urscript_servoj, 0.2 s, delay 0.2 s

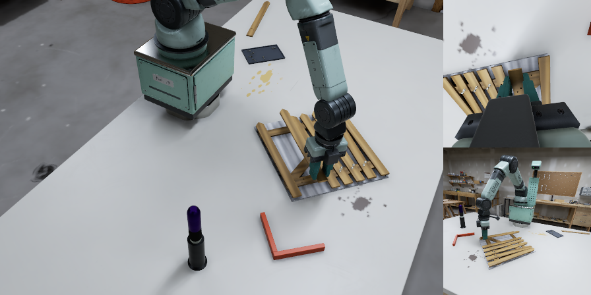R joints 3 57 -12 93 18 31 19, 514 -130 69, 1 -1 -100, -69 -72 0, 26. Camera 681 -920 958, -36 59 -72, 85 52 0
servoj([0.0487, 0.9924, -0.2031, 1.6271, 0.3183, 0.5468, 0.3266])
rq_move(183)

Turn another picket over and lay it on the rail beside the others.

servoj([0.0460, 1.0435, -0.1901, 1.5901, 0.3150, 0.5306, 0.3171])
rq_move(191)
